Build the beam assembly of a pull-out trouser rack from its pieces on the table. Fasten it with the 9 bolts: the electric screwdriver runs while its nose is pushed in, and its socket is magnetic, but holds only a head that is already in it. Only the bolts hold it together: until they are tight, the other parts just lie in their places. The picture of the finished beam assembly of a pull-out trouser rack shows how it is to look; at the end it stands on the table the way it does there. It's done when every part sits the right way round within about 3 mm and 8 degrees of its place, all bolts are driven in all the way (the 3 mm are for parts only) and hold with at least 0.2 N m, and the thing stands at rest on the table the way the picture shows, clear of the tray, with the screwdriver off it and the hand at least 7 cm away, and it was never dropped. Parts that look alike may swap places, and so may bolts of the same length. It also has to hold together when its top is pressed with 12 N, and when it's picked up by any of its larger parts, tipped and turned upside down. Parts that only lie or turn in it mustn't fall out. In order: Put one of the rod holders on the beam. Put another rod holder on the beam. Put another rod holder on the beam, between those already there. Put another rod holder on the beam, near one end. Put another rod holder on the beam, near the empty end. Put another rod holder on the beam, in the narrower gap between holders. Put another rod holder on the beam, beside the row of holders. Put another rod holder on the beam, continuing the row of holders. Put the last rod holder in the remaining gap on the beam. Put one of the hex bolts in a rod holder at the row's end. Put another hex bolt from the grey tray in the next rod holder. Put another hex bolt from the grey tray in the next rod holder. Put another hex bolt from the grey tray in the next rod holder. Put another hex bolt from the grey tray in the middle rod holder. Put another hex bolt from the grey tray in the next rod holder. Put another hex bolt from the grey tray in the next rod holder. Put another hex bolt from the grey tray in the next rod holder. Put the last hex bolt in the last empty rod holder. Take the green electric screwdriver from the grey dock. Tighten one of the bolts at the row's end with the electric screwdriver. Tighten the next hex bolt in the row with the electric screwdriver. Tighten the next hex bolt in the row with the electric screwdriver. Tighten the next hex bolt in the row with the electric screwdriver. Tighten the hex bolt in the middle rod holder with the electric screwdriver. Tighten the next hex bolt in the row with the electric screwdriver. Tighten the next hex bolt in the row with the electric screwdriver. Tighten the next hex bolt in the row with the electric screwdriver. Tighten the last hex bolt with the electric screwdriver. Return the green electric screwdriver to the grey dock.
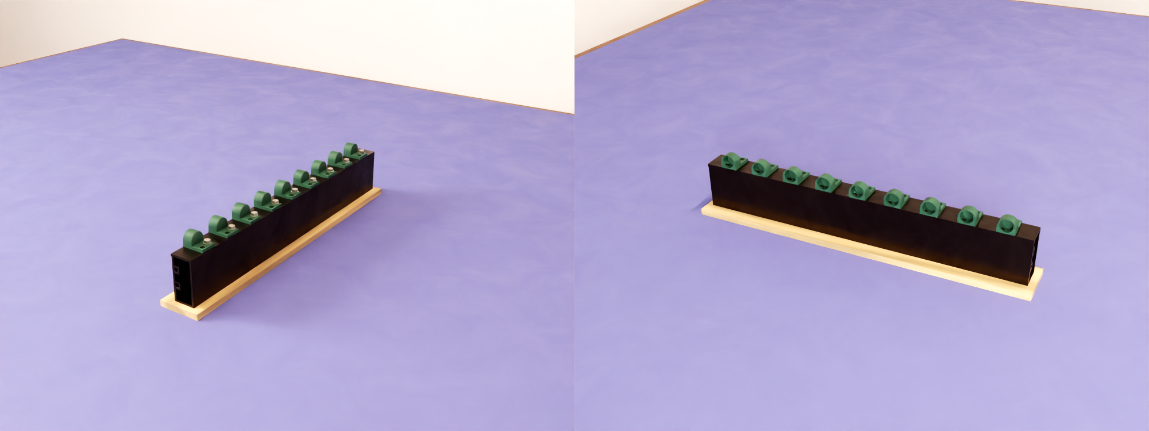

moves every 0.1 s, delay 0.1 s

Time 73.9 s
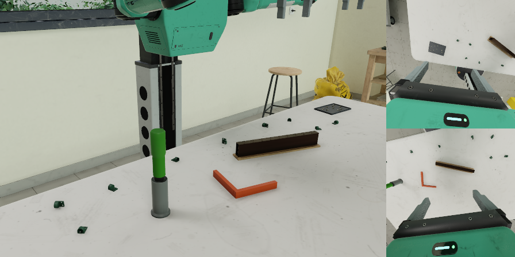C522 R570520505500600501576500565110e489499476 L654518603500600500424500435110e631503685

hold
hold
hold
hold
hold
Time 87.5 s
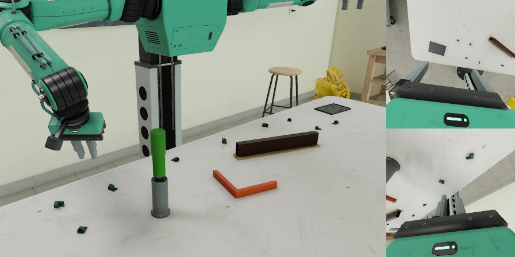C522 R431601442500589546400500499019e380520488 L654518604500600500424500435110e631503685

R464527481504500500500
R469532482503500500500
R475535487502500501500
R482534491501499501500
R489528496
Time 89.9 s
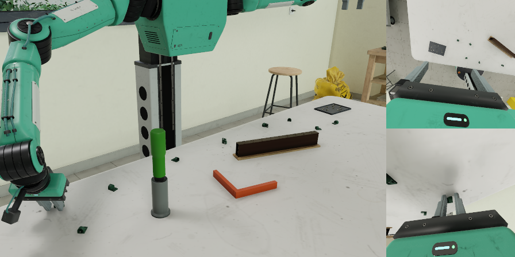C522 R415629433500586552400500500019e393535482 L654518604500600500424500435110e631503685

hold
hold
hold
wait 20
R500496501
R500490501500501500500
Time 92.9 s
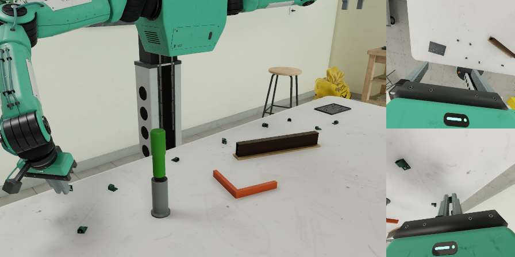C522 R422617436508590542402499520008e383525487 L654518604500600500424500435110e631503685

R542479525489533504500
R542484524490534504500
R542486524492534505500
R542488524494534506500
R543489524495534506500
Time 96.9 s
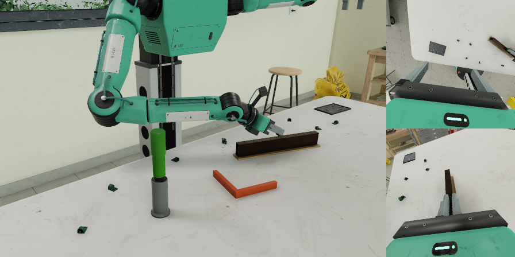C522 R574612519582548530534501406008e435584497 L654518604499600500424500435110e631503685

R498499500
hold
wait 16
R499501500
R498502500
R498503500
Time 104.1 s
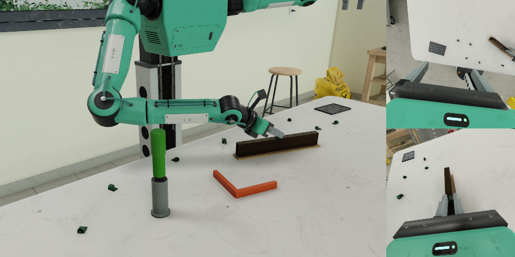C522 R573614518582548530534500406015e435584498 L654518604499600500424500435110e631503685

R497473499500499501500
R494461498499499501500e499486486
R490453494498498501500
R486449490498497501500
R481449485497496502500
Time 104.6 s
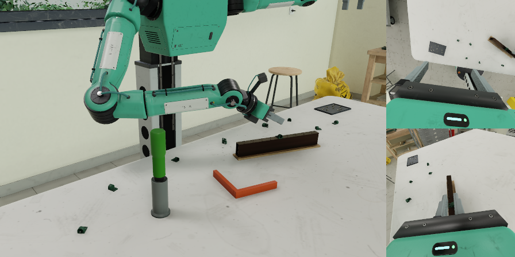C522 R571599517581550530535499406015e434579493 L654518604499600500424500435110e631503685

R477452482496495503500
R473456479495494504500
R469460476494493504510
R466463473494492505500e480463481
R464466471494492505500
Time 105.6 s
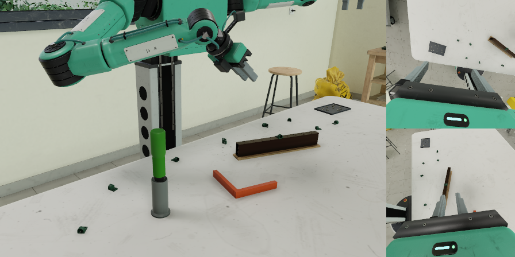C522 R539560491563569536558488420025e414546476 L654518604499600500424500435110e631503685

R454489465492490507500
R453493465492489507500
R453493465491489507500
R453496465491490507500
R453499463491490507500
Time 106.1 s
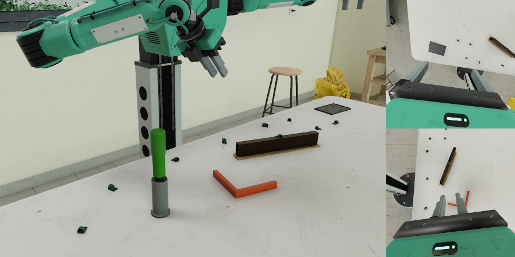C522 R515554473548580535573484434025e402535478 L654518604499600500424500435110e631503685

R453502463491490507500
R453505464491490507500
R453508466491490507500
R453511466491489507500
R454515465491490507500
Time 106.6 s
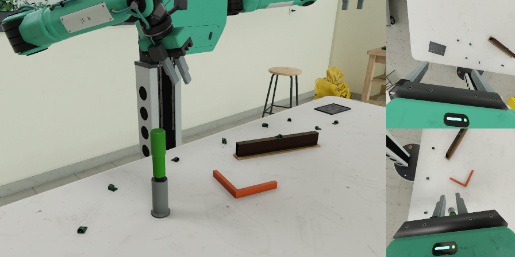C522 R491556454533590528586485451025e392528481 L654518604500600500424500435110e631503685

R455519463491490507500
R455523463491490507500
R455525465491491507500
R458528468492491506500
R461530471492492506500e493496504
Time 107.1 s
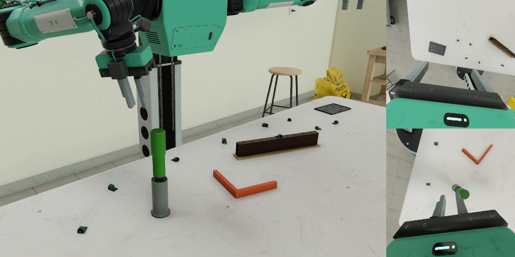C522 R467566436517597518594489469025e386525484 L654518604500600500424500435110e631503685

R464534473492492506500
R466537473493492505500
R469542475494493505500
R472545476494494504500
R476548481494495503500
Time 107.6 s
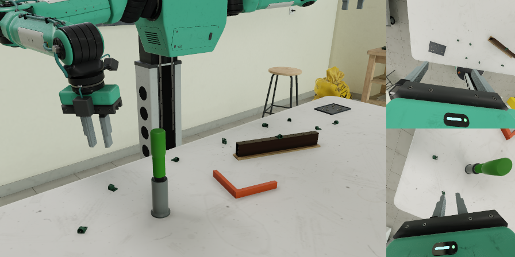C522 R449584421506599509599495484025e384525486 L654518604500600500424500435110e631504685

R478552486495496503500
R483554490496496503500
R488554492497497502500
R492548495
R496540498498499501500
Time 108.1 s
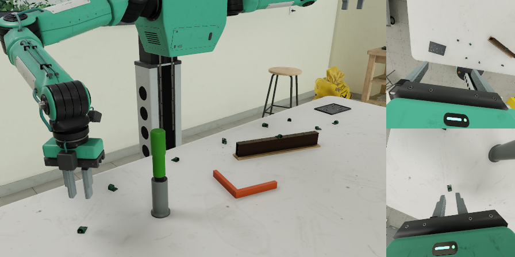C522 R439612413501600502600499492025e386532486 L654518604500600500424500435110e631504685

R499528500
R500517501
R499508500
hold
hold
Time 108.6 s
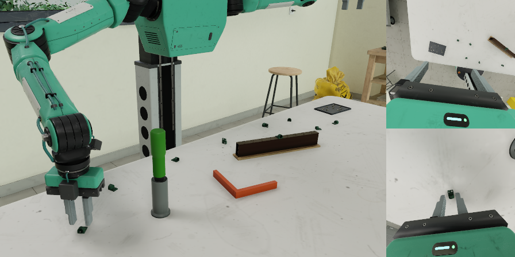C522 R438625412500600500600500493025e389538486 L654518604500600500424500435110e631504685

hold
R500499501
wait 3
R500502501
R500505501
R500508501500501500500
R500508501
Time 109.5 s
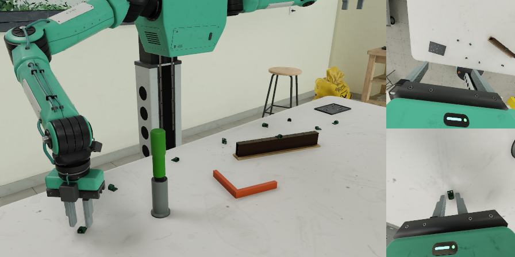C522 R438627412500600500600500493025e390539486 L654518604500600500424500435110e631504685

R500507501
R499504501
hold
hold
R500499501500500500475
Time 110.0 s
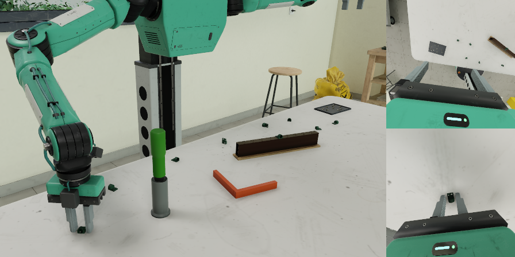C522 R438630412500600500600500492025e391541485 L654518604500600500424500435110e631504685

hold
hold
hold
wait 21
R500495501
R500489501
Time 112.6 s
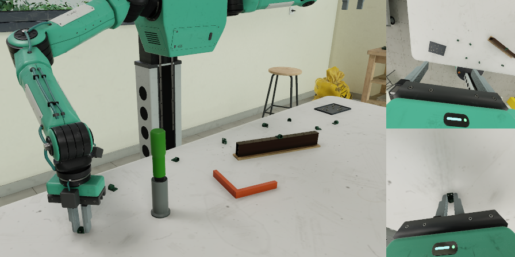C522 R438630412500600500600500492015e391541485 L654518604500600500424500435110e631504685

R501476501
R503463503e492481500
R508453507500499499500
R515449513500498499500
R522450519500498500500
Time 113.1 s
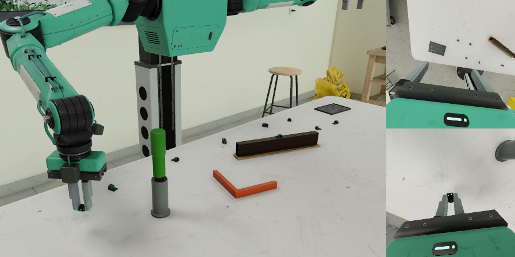C522 R440613414500600500600500493015e387533486 L654518604500600500424500435110e631503685

R525453522501497500500
R529458525501497500500
R532463528501497500500
R535468531500496500500
R537470532500496500500
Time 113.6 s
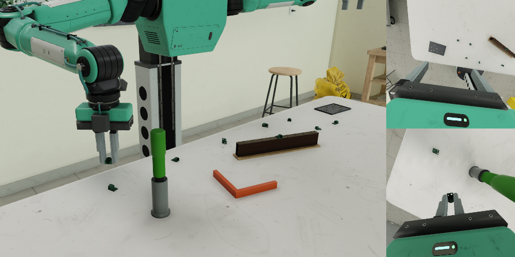C522 R457590428500600500600500499015e384526486 L654518604500600500424500435110e631503685

R538474533501496500500
R540478534501496500500
R540482534501496500500
R541484535500496499500e522509488
R541487537500496499500
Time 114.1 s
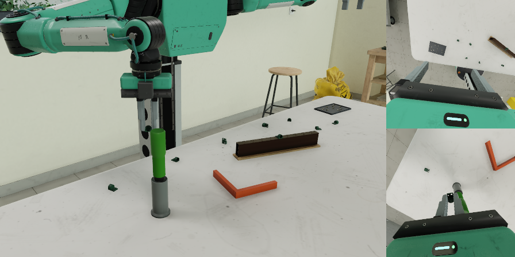C522 R476580443500600500600500506015e390530483 L654518604500600500424500435110e631503685

R541489537500496500500
R541491537501495500500
R542492538501495500500
R542495538500496500500
R542499539500496500500
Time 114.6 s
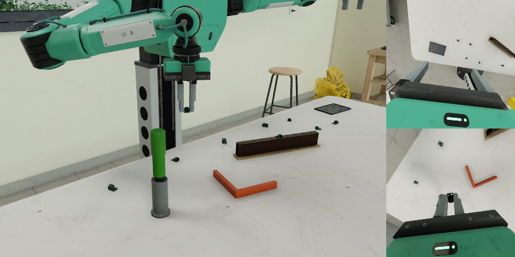C522 R498575463499600500599500514015e406536476 L654518604500600500424500435110e631503685

R541502539500495499500e542507489
R541504539500495499500e542502490
R541506538500496499500e545503492
R541509537501496500500e547501493
R541512536501496500500
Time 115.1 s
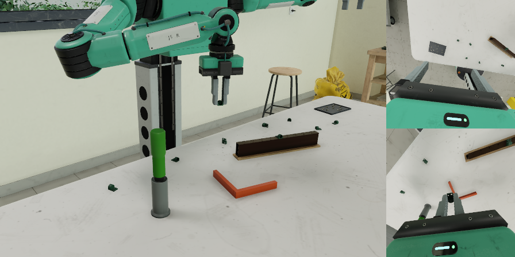C522 R521577483500600500598500522015e428541471 L654518604500600500424500435110e631503685

R541514536500496499500
R540518536500496499500e548515506
R538522534500496499500
R536527532500496500500
R533532530500496500500
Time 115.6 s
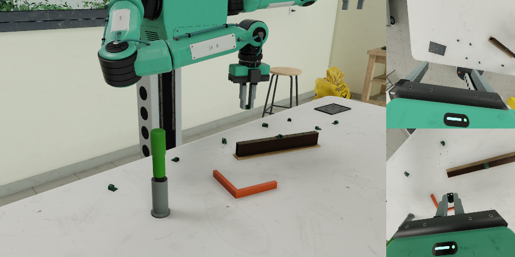C522 R542587501499600500596501529015e453546472 L654518604499600500424500435110e631503685

R530536527500497499500
R525540524500497499500
R518541518e518518514
R511538511500499499500
R505530505
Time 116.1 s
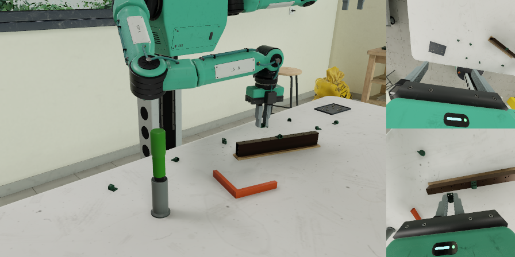C522 R556607513499600500594501533015e469557480 L654518605499600500424500435110e631503685

R501520502
R500510500
R499503500
hold
hold
hold
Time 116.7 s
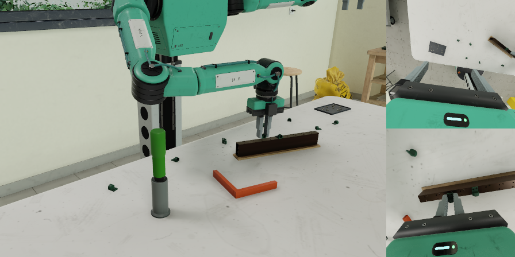C522 R558615514500600500594500534015e470561482 L654518604499600500424500435110e631503685

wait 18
R499500500
R498501500
R498503500
R498503501
R498503501
R499502501
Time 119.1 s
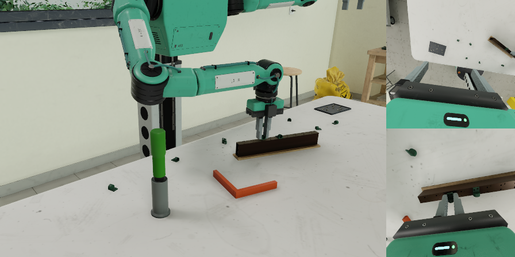C522 R557616514500600500594500534015e469562483 L654518604499600500424500435110e631503685

R499502500
R499502500
R498502500
R498502500
hold
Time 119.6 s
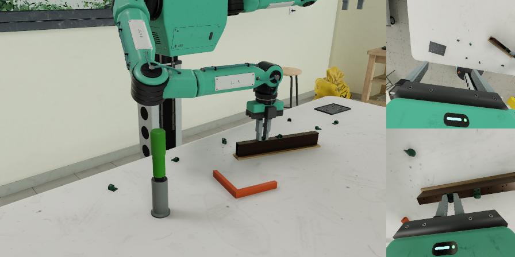C522 R557617514500600500594500534015e469562483 L654518604499600500424500435110e631503685

hold
hold
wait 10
R498501500500500500514
R498499500500500500506
hold
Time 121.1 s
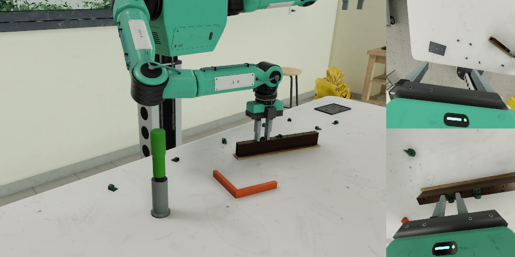C522 R557618514500600500594500534029e469562483 L654518604499600500424500435110e631503685

hold
hold
R499499500
hold
hold
R499499500
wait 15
R499497500
R499491501
R496484499500499500500
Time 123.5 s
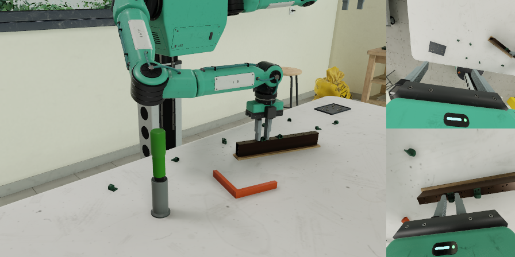C522 R557617514500600500594500534021e469562483 L654518604499600500424500435110e631503685

R486477494500498500500
R475473487500496500500e478484485
R463477480500494499500
R454483477500492500504
R449489475500491500500
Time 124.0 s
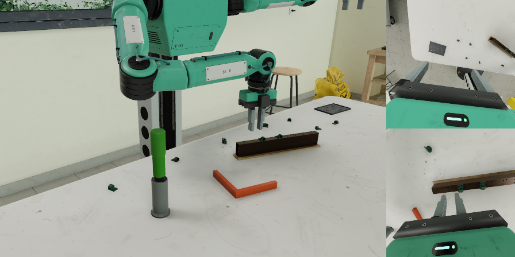C522 R548606509500600500592500539021e460556477 L654518604499600500424500435110e631503685

R449492474500491500500
R448495474500492501500e446481492
R449496475500492501500
R450497475500491500500
R450499475500491500500
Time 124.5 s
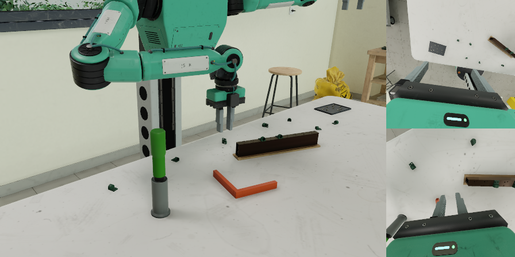C522 R522602496500600500585500553025e431547473 L654518604499600500424500435110e631503685

R449500474500492500500
R449500474500492501500
R449502474500492501500
R450504475500491500500
R449505474500491500500
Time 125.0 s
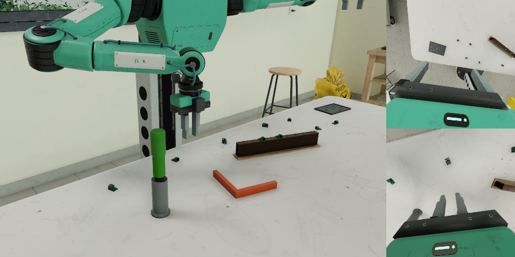C522 R496603482500600500576500565025e403537477 L654518604499600500424500435110e631503685

R449506475500492500500
R449508475500492500500
R450510475500492500500
R451513475500492500500
R452516476500492500500
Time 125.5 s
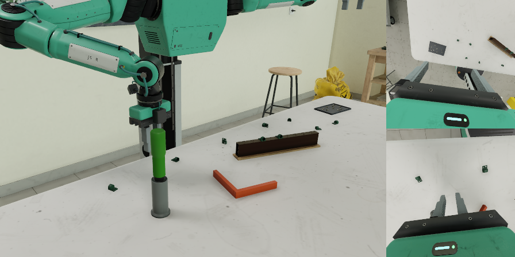C522 R469607469500600501565499576025e382524488 L654518604500600500424500435110e631503685

R453521477500492501500
R458525479499493501500
R468529484499495500500
R480527491500497500500
R490520496500498500500
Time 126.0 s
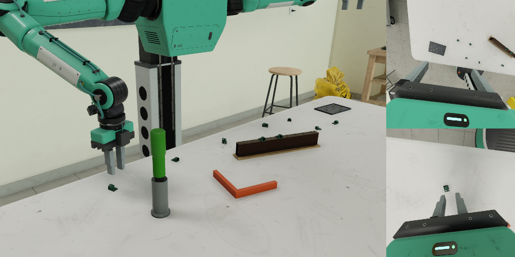C522 R447619458500600500554500584025e374518493 L654518604500600500424500435110e631503685

R497512499
R499505501
hold
hold
hold
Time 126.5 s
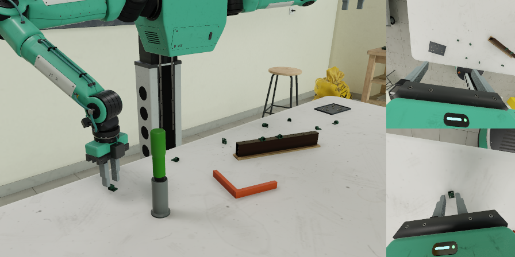C522 R445625456500600501553499585025e375519493 L654518604500600500424500435110e631503685

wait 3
R500501500
R500504501
R501507501
R501509501
R500509500
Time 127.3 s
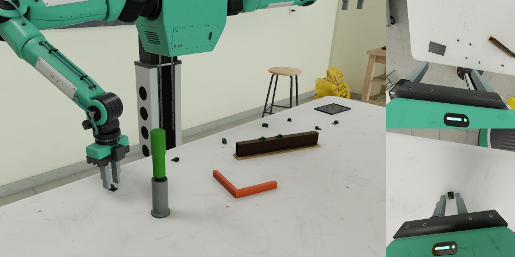C522 R445628456500600501553499585025e376520492 L654518604500600500424500435110e631503685

R499506500
R500503500
R500500501
hold
R499499501500500500475
hold
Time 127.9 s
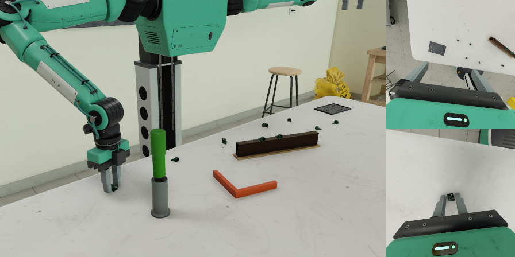C522 R445630456500600501553500585025e377522492 L654518604500600500424500435110e631503685

hold
hold
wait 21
R500494501
R501487501
R507477504500496500500
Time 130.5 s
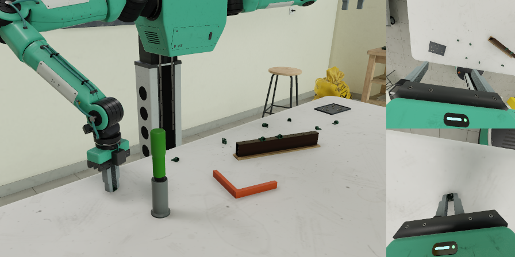C522 R445630456500600501553499585015e376522492 L654518604500600500424500435110e631503685

R516468508500490500500
R527466514500484500500
R536469519500479500500
R542475523500475500500e516509487
R545480524500473500500
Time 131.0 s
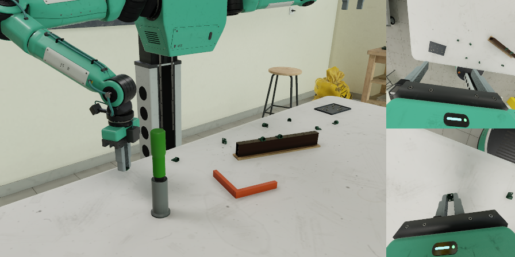C522 R456615462500600500533500594015e377520491 L654518604500600500424500435110e631503685

R547484524500473500500
R547487524500473500500
R546488524500472499500
R545489524500472499500
R545491524500472500500
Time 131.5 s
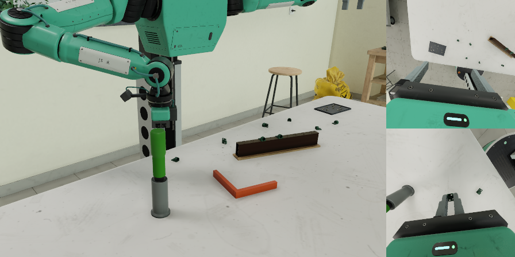C522 R483606475500600500479500598015e394531481 L654518604500600500424500435110e631503685

R546493525500472500500
R547495525500472500500
R547496526500472499500e550515485
R548497526500471499500
R548497526500471499500
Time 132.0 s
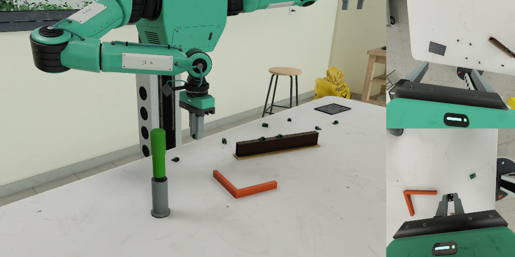C522 R505603486500600500437500578015e413539474 L654518604500600500424500435110e631503685

R548498527500472500500
R547500527500472500500
R547501526500472499500
R547502525500472499500
R546505524500472500500e555503505
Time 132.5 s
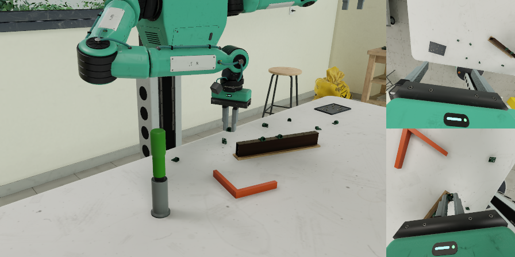C522 R531603500500600501406500535015e442545471 L654518604500600500424500435110e631504685

R546507524500472500500
R546509524501472499500
R545512523501473499500
R538515519500477499500
R530518515500482499500
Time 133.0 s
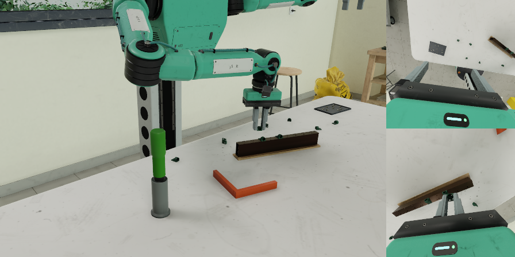C522 R556608512499600502401499485015e470547475 L654519605499600500424500435110e631503685

R517517509500489499500
R507513504500495499500
R501507501
hold
hold
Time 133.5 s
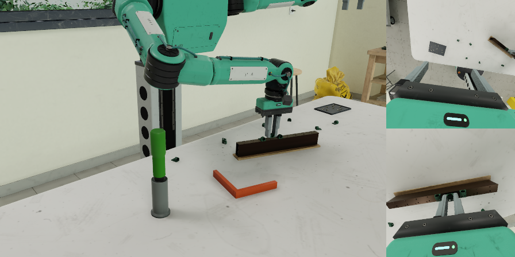C522 R565616517499600502406500467015e480550480 L654518604499600500424500435110e631503685

hold
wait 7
R499499500500499500500
hold
hold
hold
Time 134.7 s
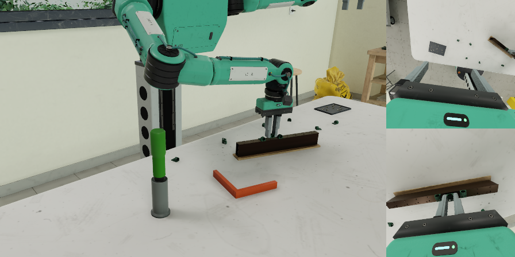C522 R565616517499600502406500466015e480550480 L654518604499600500424500435110e631503685

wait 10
R499501500499500499500
R499502500498500499500
R499502500498500499500
R499501500
R499501500
R499501500
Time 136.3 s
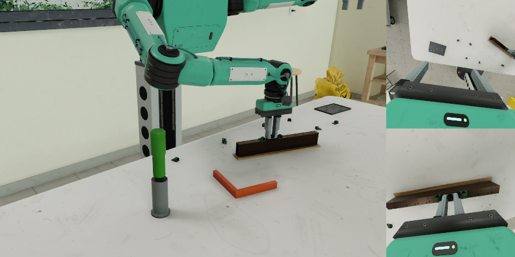C522 R565617517500600499406500466015e480550480 L654518604499600500424500435110e631503685

R499502500
R498502500
hold
hold
hold
